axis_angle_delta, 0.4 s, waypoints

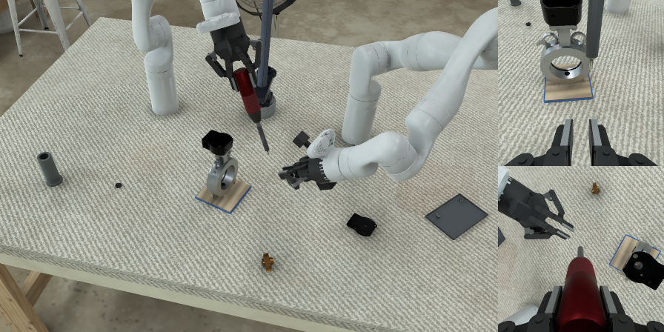R 378 33 382, 17 35 -92, 19 -93 -32, 35. L 447 166 175, -32 -71 -63, -92 39 3, 15. Camera 1250 253 989, -69 -16 -70, -23 97 0

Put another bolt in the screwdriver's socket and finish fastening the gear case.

right position: 0.1 -4.8 4.3; rotation: -0.68 0.11 0.73 23.3; gripper: 2.4
left position: 5.9 0.0 -2.4; rotation: 0.84 0.14 0.52 25.5; gripper: 4.8
